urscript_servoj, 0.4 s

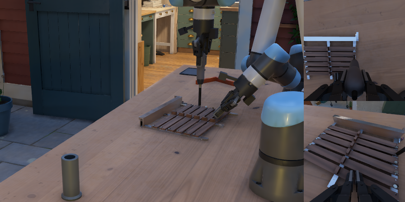R joints 56 26 139 198 115 -146, 307 1 39, 63 18 -76, 26 -97 -1, 6. L joints 44 20 89 109 90 36, 411 -107 194, 0 0 -100, -14 -99 0, 34. Camera 13 1418 513, 35 -89 -29, -93 -37 1
servoj([0.9778, 0.4511, 2.4329, 3.4606, 2.0134, -2.5533]) # right
rq_move(237) # right
servoj([0.7702, 0.3527, 1.5496, 1.9054, 1.5681, 0.6264]) # left
rq_move(154) # left

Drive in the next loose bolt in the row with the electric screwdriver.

servoj([0.9752, 0.4583, 2.4330, 3.4652, 2.0096, -2.5545]) # right
rq_move(231) # right
servoj([0.7688, 0.3614, 1.5518, 1.9072, 1.5643, 0.6251]) # left
rq_move(183) # left
